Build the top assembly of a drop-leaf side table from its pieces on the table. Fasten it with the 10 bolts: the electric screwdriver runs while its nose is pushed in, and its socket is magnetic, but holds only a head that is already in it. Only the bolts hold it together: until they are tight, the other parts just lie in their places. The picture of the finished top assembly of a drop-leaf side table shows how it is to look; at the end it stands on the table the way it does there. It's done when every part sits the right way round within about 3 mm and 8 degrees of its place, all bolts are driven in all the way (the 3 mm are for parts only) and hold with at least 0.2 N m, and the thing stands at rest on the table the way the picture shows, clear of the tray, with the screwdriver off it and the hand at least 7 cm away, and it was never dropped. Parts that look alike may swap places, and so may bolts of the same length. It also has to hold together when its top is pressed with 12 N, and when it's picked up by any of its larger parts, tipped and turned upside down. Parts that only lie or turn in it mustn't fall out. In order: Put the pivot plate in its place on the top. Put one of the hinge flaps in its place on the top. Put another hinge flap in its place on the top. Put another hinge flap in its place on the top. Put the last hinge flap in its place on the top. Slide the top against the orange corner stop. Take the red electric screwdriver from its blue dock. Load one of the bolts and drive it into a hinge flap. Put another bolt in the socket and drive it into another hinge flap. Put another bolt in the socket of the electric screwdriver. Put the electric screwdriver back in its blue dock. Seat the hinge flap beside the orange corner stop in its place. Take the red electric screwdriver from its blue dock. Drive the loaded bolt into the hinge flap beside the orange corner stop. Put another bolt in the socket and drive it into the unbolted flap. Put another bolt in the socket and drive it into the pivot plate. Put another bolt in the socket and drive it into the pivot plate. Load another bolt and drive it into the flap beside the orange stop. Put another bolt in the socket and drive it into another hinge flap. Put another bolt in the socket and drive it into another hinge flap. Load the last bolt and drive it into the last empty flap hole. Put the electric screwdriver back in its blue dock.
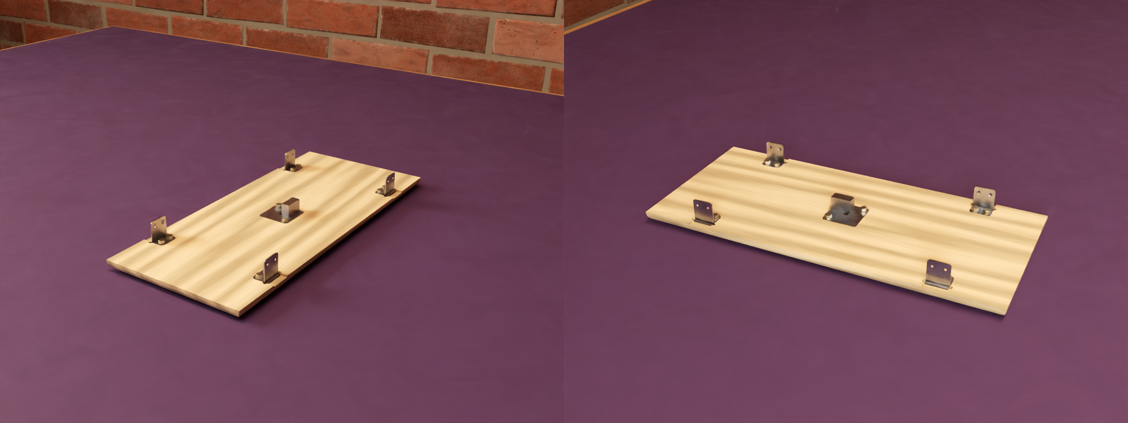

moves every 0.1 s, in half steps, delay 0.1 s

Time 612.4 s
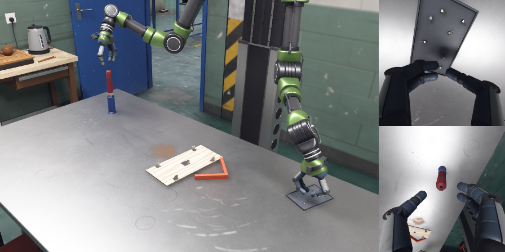C527 R398641690499600500536501593060t500461645i512537647m488538647e485615695 L610703505500600496568497427012t500515630i512486631m488486631e604622602

hold
hold
hold
hold
hold
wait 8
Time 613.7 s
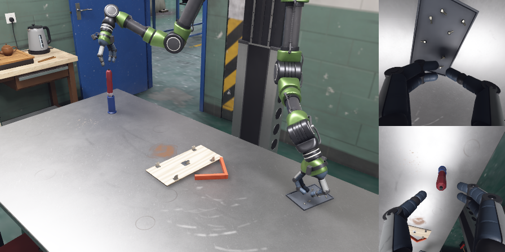C527 R398641690499600500536501593060t500461645i512537647m488538647e485615695 L610703505500600496568497427012t500515630i512486631m488486631e604622602

hold
hold
hold
hold
hold
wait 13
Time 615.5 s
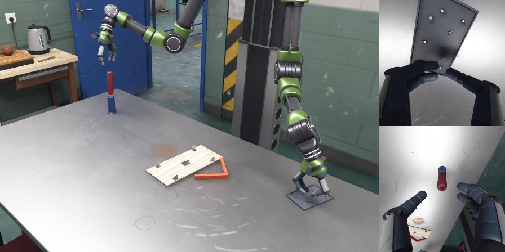C527 R398641690499600500536501593060t500461645i512537647m488538647e485615695 L610703505500600496568497427012t500515630i512486631m488486631e604622602

hold
hold
hold
hold
hold
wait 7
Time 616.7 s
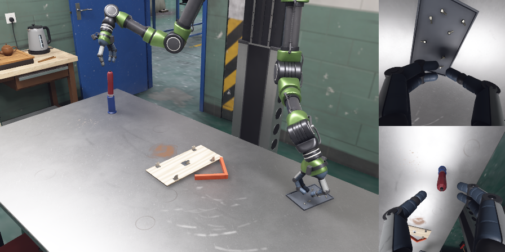C527 R398641690499600500536501593060t500461645i512537647m488538647e485615695 L610703505500600496568497427012t500515630i512486631m488486631e604622602

hold
hold
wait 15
R502488501e498490499 L502490501e500490500
R502472501e498474499 L502474501e500474500
R502454501e500454500 L502454501e500454497
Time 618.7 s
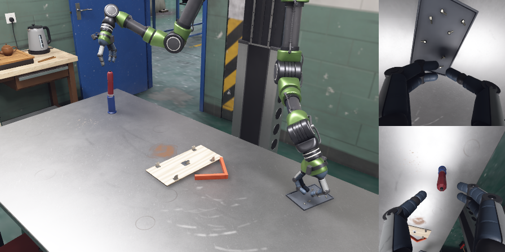C527 R398640690499600500536501593060t500461645i512537647m488538647e485615695 L610702505500600496568497427012t500515630i512486631m488486631e604622602

R504442501e500442500 L502442501e500442497
R504438501e500438500 L502440501e500438497
R504448501e500446500 L502450501e500446497
R502464501 L503466500
hold
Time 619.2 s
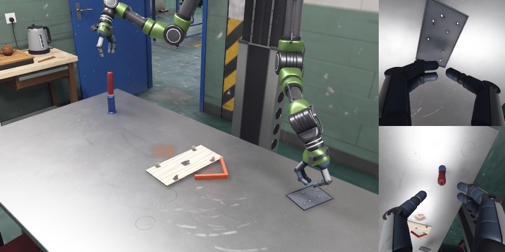C527 R398629690499600500536501593060t500461645i512537647m488538647e485605695 L610692505500600496568497427012t500515630i512486631m488486631e604612602

hold
hold
L502498501
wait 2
L502500501
hold
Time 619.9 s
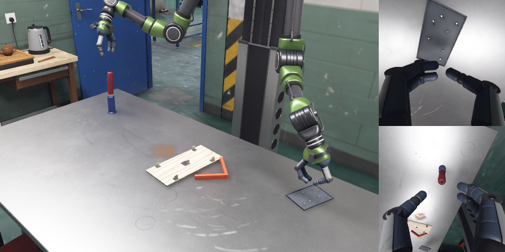C527 R398628690499600500536501593060t500461645i512537647m488538647e485603695 L610690505500600496568497427012t500515630i512486631m488486631e604610602

R503500500
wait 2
B502503500
B507514500
B513528500
B518538500
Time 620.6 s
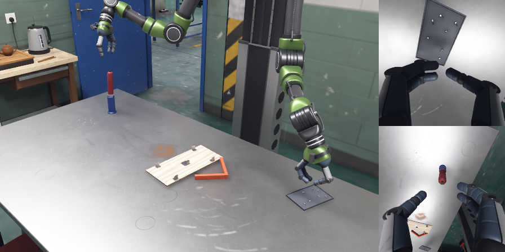C527 R398629689499600499536501593060t500461645i512538647m488538647e486603693 L611690504500600496568497427012t500515630i512486631m488486631e605610600

B520541500
B518536500
B511524500
hold
hold
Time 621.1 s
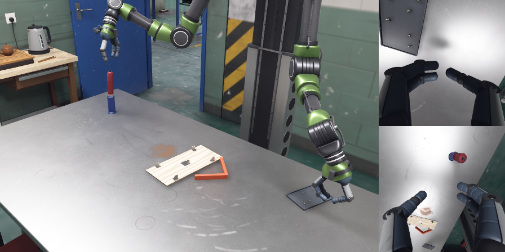C527 R408627666498600501536500593060t500461645i512538647m488538647e494603674 L620692482499600497568498427012t500515630i512486631m488486631e613610581

hold
hold
hold
hold
hold
